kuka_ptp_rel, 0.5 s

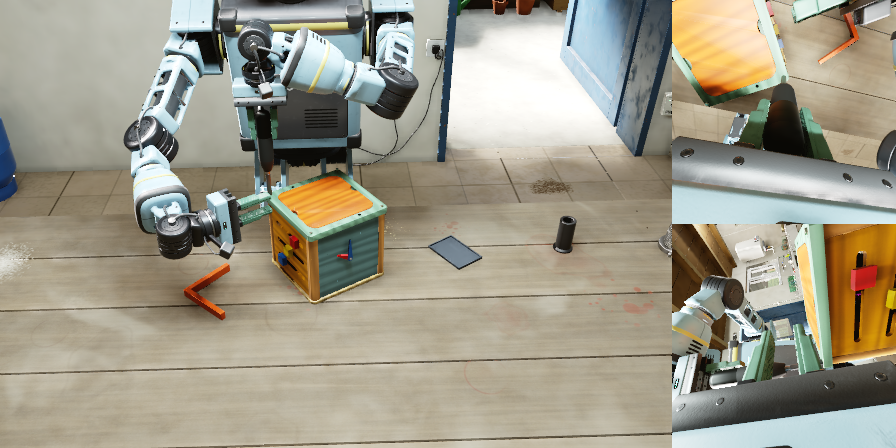R joints 81 19 -66 45 -29 99 -9, 512 -63 242, -52 85 1, -1 1 -100, 24. L joints 105 -1 -65 91 85 -116 90, 402 -62 356, 1 0 -100, 0 -100 0, 34. Torso joints 466. Base. Camera 1756 80 1049, -82 1 -57, 2 100 -2

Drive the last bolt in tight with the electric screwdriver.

R: PTP_REL {A1 0.20, A2 0.32, A3 0.12, A4 0.66, A5 0.06, A6 -0.23, A7 0.28}
L: PTP_REL {A1 1.28, A2 0.26, A3 -0.79, A4 -0.02, A5 1.14, A6 0.79, A7 0.27}
L: GRIP(24.2)
SET_torso({t1 -1.5})
